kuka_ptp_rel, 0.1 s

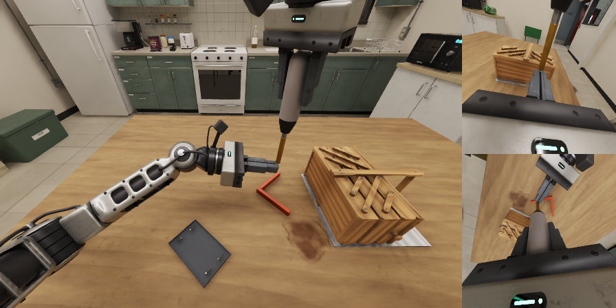R joints 132 25 -101 88 -60 101 -73, 423 -103 385, 9 -9 -99, 71 71 0, 35. L joints 44 26 -53 101 -71 42 -54, 422 -91 213, 0 -99 -12, -100 0 0, 2. Torso joints 361. Base. Camera 126 2 486, 78 2 -62, 2 -100 0

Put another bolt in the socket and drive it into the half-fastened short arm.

R: GRIP(25.8)
L: PTP_REL {A1 0.28, A2 0.08, A3 -0.05, A4 0.26, A5 -0.13, A6 -0.09, A7 0.52}
L: GRIP(0.4)
